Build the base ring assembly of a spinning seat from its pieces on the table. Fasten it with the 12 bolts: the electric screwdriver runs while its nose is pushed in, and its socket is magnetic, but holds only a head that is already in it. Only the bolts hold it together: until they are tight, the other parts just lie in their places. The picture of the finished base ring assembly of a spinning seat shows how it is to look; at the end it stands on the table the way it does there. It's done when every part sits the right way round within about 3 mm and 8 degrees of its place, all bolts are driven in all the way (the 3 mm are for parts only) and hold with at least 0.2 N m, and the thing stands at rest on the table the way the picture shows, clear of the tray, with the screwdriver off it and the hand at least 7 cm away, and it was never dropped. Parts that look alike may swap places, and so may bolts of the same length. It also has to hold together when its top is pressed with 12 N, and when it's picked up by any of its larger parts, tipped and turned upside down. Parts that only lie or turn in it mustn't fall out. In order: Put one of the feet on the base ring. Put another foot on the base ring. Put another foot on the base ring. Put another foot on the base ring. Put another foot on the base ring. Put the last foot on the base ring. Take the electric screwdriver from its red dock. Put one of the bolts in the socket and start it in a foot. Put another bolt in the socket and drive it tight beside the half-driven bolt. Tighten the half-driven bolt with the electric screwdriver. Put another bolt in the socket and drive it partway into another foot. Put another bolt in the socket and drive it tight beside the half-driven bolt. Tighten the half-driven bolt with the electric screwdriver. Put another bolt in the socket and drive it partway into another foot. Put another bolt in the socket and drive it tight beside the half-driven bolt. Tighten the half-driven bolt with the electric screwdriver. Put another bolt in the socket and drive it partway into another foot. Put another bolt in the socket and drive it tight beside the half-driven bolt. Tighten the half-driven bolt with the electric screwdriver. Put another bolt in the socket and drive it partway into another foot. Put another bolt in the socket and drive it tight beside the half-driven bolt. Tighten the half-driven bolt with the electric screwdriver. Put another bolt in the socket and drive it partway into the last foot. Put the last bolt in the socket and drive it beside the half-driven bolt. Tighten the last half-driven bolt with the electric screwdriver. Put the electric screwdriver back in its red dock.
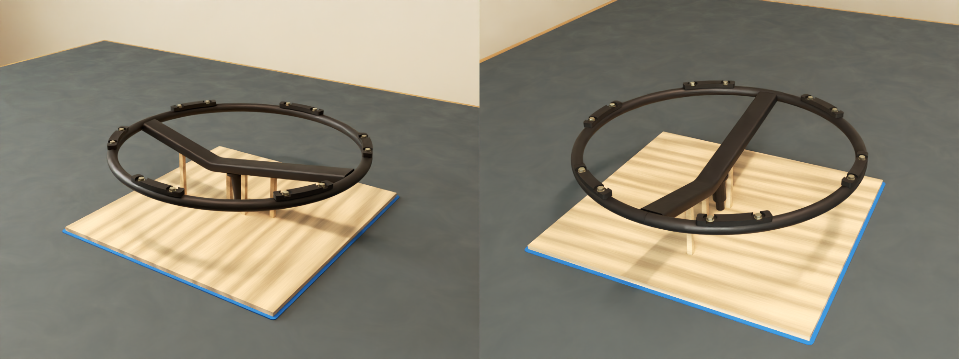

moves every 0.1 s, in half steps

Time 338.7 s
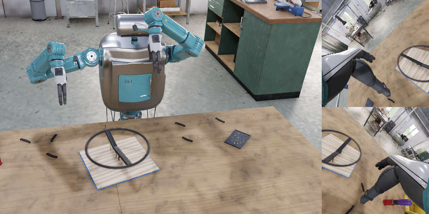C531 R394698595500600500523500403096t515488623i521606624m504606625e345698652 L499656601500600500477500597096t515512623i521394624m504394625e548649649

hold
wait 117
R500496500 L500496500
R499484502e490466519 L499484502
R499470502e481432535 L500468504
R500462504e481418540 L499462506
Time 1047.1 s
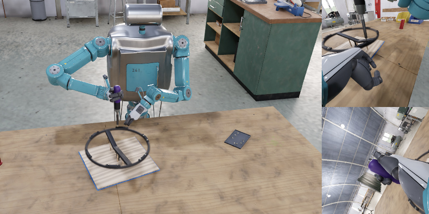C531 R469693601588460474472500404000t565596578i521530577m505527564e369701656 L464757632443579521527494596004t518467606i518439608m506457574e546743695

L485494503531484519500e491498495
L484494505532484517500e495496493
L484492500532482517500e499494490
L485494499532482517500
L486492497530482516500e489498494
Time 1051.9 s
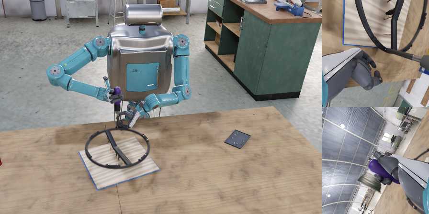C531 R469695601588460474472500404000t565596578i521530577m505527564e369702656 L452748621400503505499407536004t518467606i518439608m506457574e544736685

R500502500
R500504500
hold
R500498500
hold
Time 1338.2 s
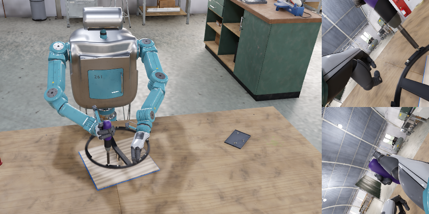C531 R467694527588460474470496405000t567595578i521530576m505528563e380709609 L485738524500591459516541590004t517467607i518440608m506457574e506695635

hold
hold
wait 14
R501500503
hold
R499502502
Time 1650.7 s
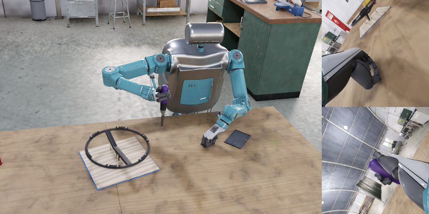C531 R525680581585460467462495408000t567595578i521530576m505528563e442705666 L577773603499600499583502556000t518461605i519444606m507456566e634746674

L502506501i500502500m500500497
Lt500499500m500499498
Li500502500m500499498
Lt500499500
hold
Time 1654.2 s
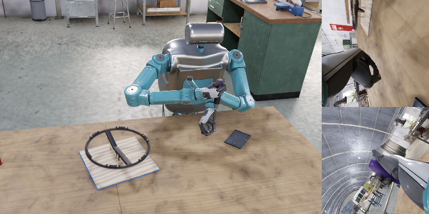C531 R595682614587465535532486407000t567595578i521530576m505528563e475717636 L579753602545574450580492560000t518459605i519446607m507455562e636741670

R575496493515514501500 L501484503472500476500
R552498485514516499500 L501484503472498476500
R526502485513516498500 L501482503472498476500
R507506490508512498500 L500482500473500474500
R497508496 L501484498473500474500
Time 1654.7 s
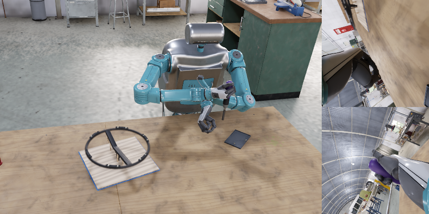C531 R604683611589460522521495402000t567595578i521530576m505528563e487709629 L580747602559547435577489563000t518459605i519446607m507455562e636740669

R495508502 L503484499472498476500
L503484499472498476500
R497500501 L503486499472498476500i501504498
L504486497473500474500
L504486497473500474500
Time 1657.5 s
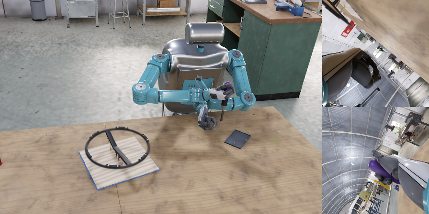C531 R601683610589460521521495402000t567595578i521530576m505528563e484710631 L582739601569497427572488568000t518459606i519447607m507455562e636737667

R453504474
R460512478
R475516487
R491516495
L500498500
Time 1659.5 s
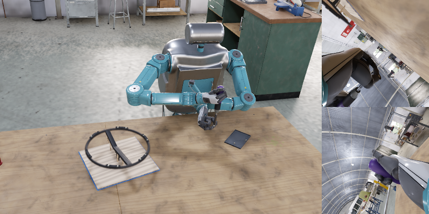C531 R593687606589460521521495402000t567595578i521530576m505528563e477715634 L582739601569497427572488568000t518459606i519447607m507455562e636737667

R499502497
R501506498
R502512501
R504514502e500504500
R502514501
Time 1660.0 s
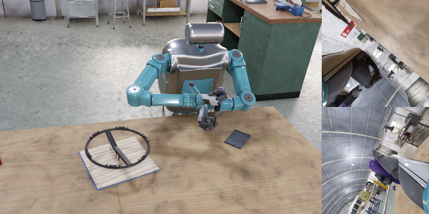C531 R594689606589460521521495402000t567595578i521530576m505528563e477716634 L582739601569497427572488568000t520460606i519447607m507455562e636737667

R502516501 Lt499497499
R500514500
R500504500
R498496499
R496490498
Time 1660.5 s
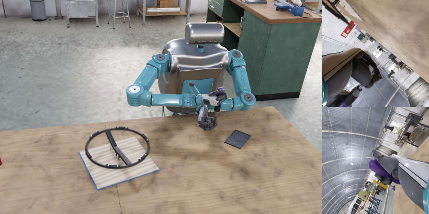C531 R593689606589461521521495402000t567595578i521530576m505528563e477716634 L582739601569496427572488569000t520459606i519447607m507455562e636737667

R494488499
R496488500
R498486499
R502484501
R502486501
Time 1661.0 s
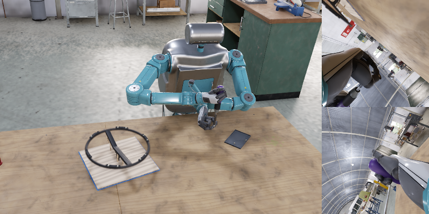C531 R593686606589460521521495402000t567595578i521530576m505528563e477714634 L582739601569497427572488569000t519459606i519447607m507455562e636737667

hold
hold
hold
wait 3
L500502500500506500500
R503500499 L502502501498518499500
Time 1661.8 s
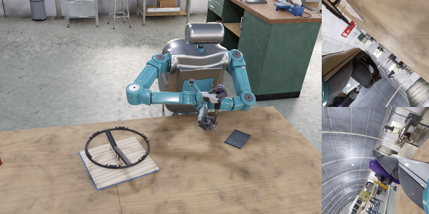C531 R593685606589460521521495402000t567595578i521530576m505528563e477713634 L582739601568497426573488567000t519459606i519447607m507455562e636737667

R503502499 L502500501496530498500
R502504501 L502500501498536499500
L502500501498536499500
L502498501498536499500
R502500501 L502498501496536498500e561474513
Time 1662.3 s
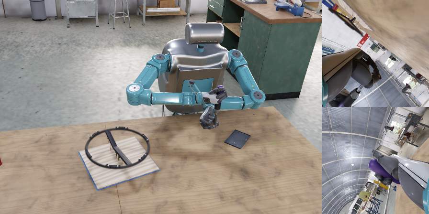C531 R593686606589460521521495402000t567595578i521530576m505528563e477714634 L581739600542494410590488543000t519459606i519447607m507455562e652734670

L504500502496536498500
R502502501 L504500500498530499500
L502500501500516500500
hold
hold
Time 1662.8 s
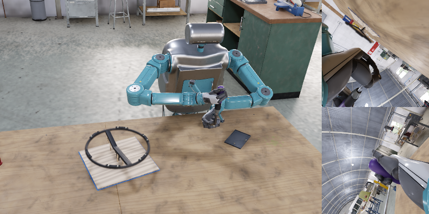C531 R593687606589460521521495402000t567595578i521530576m505528563e477714634 L581739600523493403596488524000t519459606i519447607m507455562e661730673

hold
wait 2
Li501504497
hold
hold
L500500500i500504497
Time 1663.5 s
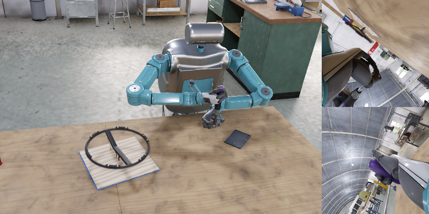C531 R593687606589460521521495402000t567595578i521530576m505528563e477714634 L581739600523493403596488524000t519459606i520447607m507455562e661730673

hold
hold
Lt500498499
R498500499
R498504499
R498508499
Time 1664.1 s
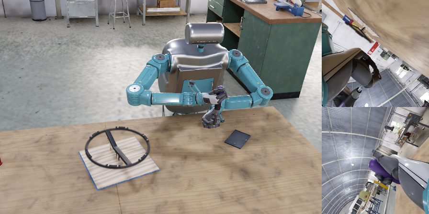C531 R593687606589460521521495402000t567595578i521530576m505528563e477715634 L581739600523493403596488524000t519460606i519447607m507455562e661730673

R502512501
R504514502 L500500500
R504514502
R502514501
R500510500 Lt498498499
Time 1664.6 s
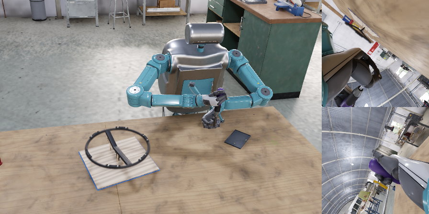C531 R594690606589461522521495402000t567595578i521530576m505528563e478717634 L581739600523493403596488524000t520460606i519447607m507455562e661730673

R500502500 L500496500
R498492499
R498488499
R498486499
R500484500
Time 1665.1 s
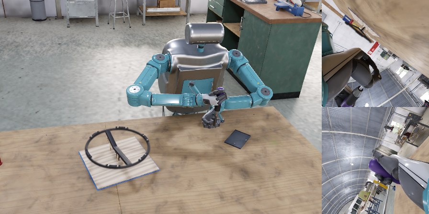C531 R593688606589460521521495402000t567595578i521530576m505528563e477716634 L581739600523492403596488524000t518460606i519447607m507455562e661730673

R500482500
R499484502 L500502500
R499488502
R500494500 Lt500496498i500501500m500500501
hold
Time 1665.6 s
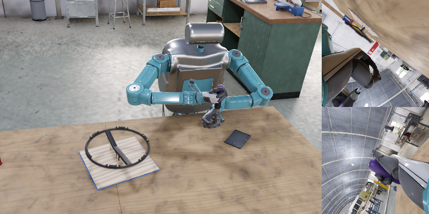C531 R593685606589460521521495402000t567595578i521530576m505528563e477714634 L581739600523493403596488524000t518460606i519448606m507455563e661730673

R500500500
hold
hold
Lm500500499
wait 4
R501494503 L500494500e499512511
R500478504e502504508 L499480502e493530530
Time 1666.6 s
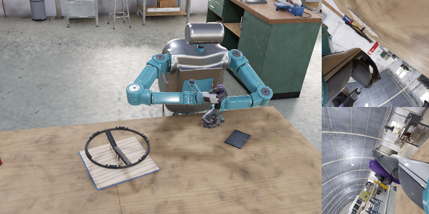C531 R593685606589460521521495402000t567595578i521530576m505528563e477713634 L581738600523493403596488524000t517459606i519448606m507455562e661731674

R499460506e507498517 L501462503498500499500e484530546
R498450504e506480522 L500450504e479514552
R499444502497500501500e508466523 L499446502e474498552
R501452498e509466521 L500452500e473492547
R502462496502500501500e508470518 L501464498e473492542
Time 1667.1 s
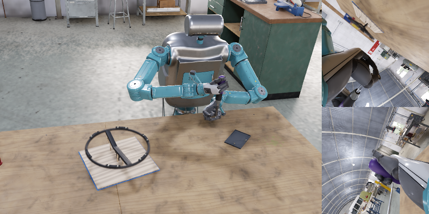C531 R593673606589460522521494402000t567595578i521530576m505528563e479709639 L581726601523492403596488524000t517459606i519448606m507455562e656734685

R502478496 L501480498e476502535
R500494496 L501494498502500501500e480514524
hold
L500500500
hold
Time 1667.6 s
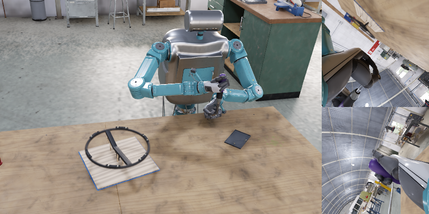C531 R593670605589460521521495402000t567595578i521530576m505528563e480708641 L581724600523493403596488524000t517459606i519448606m507455562e652735691

hold
hold
hold
hold
B499496500
B498488500
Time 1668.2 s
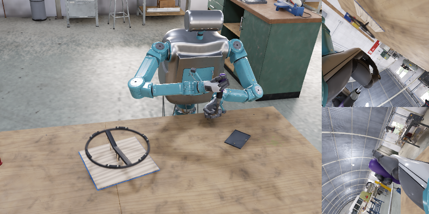C531 R593670606589460521521495402000t567595578i521530576m505528563e479707641 L581724600523493403596488524000t517459606i519448606m507455562e651735691

B497479500
B496471500
L498500499 B494463500
B493455500
B492449500
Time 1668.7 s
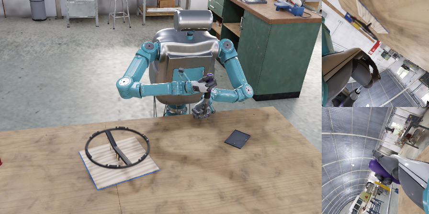C531 R575670604589460521521495402000t567595578i521530576m505528563e462708639 L563724598523493403596488524000t517459606i519448606m507455562e634735689

B491444500
B491440500
B490436500
B490434500
B490434500
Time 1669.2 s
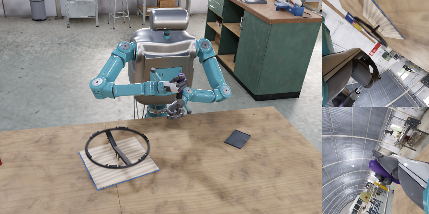C531 R540670600589460521521495402000t567595578i521530576m505528563e427708635 L528724595523493403596488524000t517459606i519448606m507455562e599735685

B490434500
R502500501 B490435500
B490438500
B491442499
B492447500
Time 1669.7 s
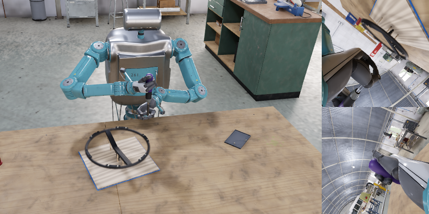C531 R504670597589460521521495402000t567595578i521530576m505528563e391708632 L492724591523493403596488524000t517459606i519448606m507455562e563735682

B493453500
B493460500
B494467500
B496475500
B498483500
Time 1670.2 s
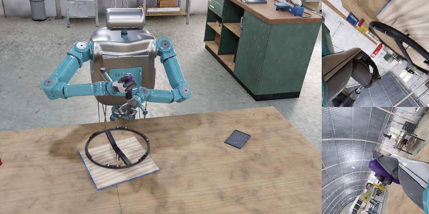C531 R483670595589460521521495402000t567595578i521530576m505528563e370708630 L471723589523493403596488524000t517459606i519448606m507455562e542735680

B499492500
hold
hold
hold
hold
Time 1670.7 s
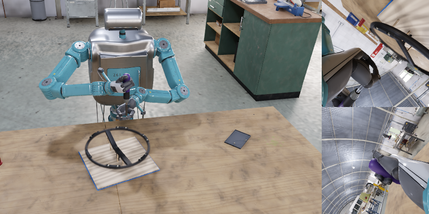C531 R481670594589460521521495402000t567595578i521530576m505528563e368708630 L469724589523493403596488524000t517459606i519448606m507455562e540735679

hold
hold
hold
hold
hold
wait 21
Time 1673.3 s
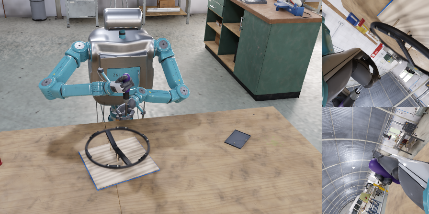C531 R481670594589460521521495402000t567595578i521530576m505528563e368708630 L469724589523493403596488524000t517459606i519448606m507455562e540735679

hold
hold
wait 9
Lt501495498i501504499m500500501
R500494500 L499502502t502489494i502509495m500500502
R497490501 L500506504t503482488i503516489
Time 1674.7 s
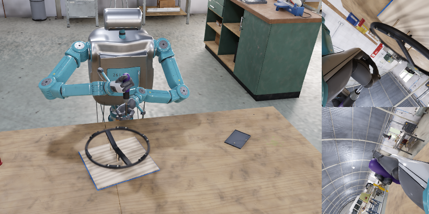C531 R481670594589460521521495402000t567595578i521530576m505528563e368707629 L469724589523493403596488524000t517458606i519448607m507455564e540735679

R488492498500506500500 L497510514t504479485i504518486
R474498493500512500500 L497512523i504519486m500500499
R457510488501518498500 L493510530503500504500t504479484
R439524483500524496500 L488508530503498506500i504519485
R425538482499530497500 L487508516509498514500t503485488i503514489m500500502
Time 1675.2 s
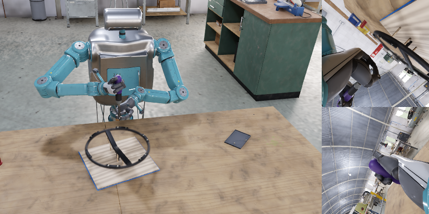C531 R470673591590457507506496400000t567595578i521530576m505528563e361707632 L467727595524496403597491524000t518457606i519448607m507455563e539739683

R417548485500534500500 L488506498511498522500t501497496i500502496m500500506
R415552493499536502500 L487506482514496528500t500508501i499493500m500499508
R419552499499536502500 L486508472519494533500t500509501i499491501m500501507
R428548502500530504500 L489506467520494534500m499501505
R442544503500524504500 L489504467520496534500m499501504
